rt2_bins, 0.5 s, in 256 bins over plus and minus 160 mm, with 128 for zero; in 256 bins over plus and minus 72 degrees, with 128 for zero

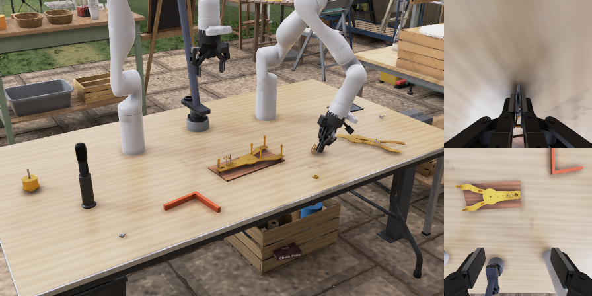R 351 -134 375, 0 0 -100, 0 -100 0, 85. L 482 290 31, -14 -34 -93, 92 -38 0, 6. Camera 1775 -952 876, -77 47 -44, 52 85 -1

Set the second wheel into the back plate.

0 129 133 124 129 130 124 124 126 124 149 135 126 112 254
